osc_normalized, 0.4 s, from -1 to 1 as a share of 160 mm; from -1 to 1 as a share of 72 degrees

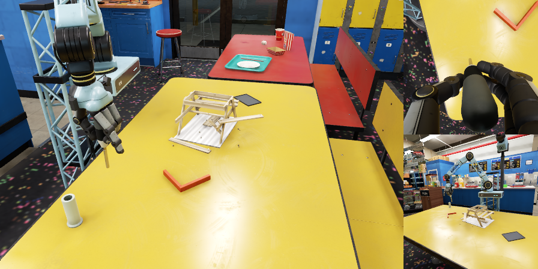R 305 -563 269, 0 9 -100, 97 -25 -2, 23, tips 0 -21 175, 30 20 177, 0 26 178, -30 95 176. Base. Camera 729 -1325 729, -13 86 -49, 99 14 -1

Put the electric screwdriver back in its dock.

[-0.341, -0.414, 0.009, -0.041, -0.021, -0.194, 0.88, 0.000, 0.000, 0.000, 0.000, 0.000, 0.000, 0.000, 0.000, 0.000, 0.000, 0.000, 0.000, 0.000, 0.000, 0.000]
